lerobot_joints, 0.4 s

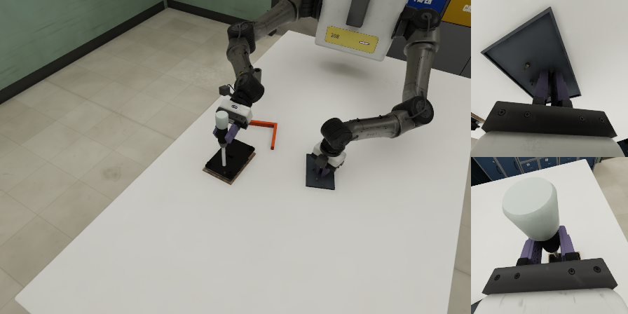R joints 83 22 -81 61 30 -47 60, 828 -170 201, 91 -1 -42, -2 -100 0, 31. L joints 64 16 -59 66 56 -97 25, 647 118 16, 4 -2 -100, 28 96 0, 10. Torso joints 202. Base. Camera 1404 203 865, -58 -33 -74, -50 87 0
{"right_j1.pos": 83.3, "right_j2.pos": 22.0, "right_j3.pos": -81.0, "right_j4.pos": 61.0, "right_j5.pos": 29.8, "right_j6.pos": -47.1, "right_j7.pos": 59.8, "right_grip.pos": 33, "left_j1.pos": 63.7, "left_j2.pos": 15.9, "left_j3.pos": -58.6, "left_j4.pos": 66.4, "left_j5.pos": 56.1, "left_j6.pos": -97.1, "left_j7.pos": 24.5, "left_grip.pos": 11, "t1.pos": 201.8, "forward.pos": 0.0, "left.pos": 0.0, "turn_left.pos": 0.0}

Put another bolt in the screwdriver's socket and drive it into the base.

{"right_j1.pos": 83.3, "right_j2.pos": 22.0, "right_j3.pos": -80.9, "right_j4.pos": 61.1, "right_j5.pos": 29.7, "right_j6.pos": -47.0, "right_j7.pos": 59.8, "right_grip.pos": 1, "left_j1.pos": 63.7, "left_j2.pos": 15.8, "left_j3.pos": -58.6, "left_j4.pos": 66.3, "left_j5.pos": 56.1, "left_j6.pos": -97.0, "left_j7.pos": 24.5, "left_grip.pos": 7, "t1.pos": 201.8, "forward.pos": 0.1, "left.pos": 0.0, "turn_left.pos": 0.0}
